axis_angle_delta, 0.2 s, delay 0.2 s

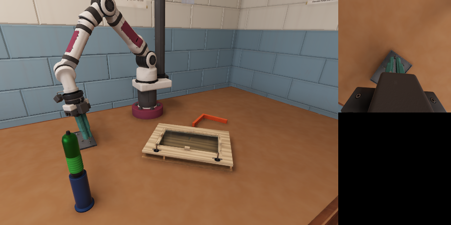R 179 -339 49, 11 12 -99, 52 -85 -4, 6. Camera 873 -397 426, -78 48 -40, 52 86 2

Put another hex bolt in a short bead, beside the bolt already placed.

position: 3.0 3.1 1.0; rotation: 0.41 -0.07 -0.91 27.1; gripper: 0.0
